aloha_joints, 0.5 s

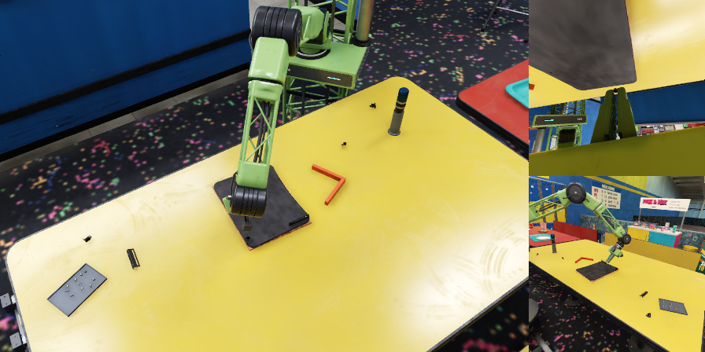R joints -7 59 76 -19 84 -30, 897 16 859, -54 -39 -75, 68 -73 -11, 5. Torso joints 630. Base. Camera 1729 447 1971, -63 -26 -73, -35 94 -3
[-0.114, 1.025, 1.325, -0.335, 1.458, -0.527, 0.05, 0.630, 0.000, 0.000, 0.000]

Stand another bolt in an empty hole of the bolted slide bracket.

[-0.120, 0.915, 1.504, -0.125, 1.068, -0.658, 0.00, 0.630, 0.000, 0.000, 0.000]
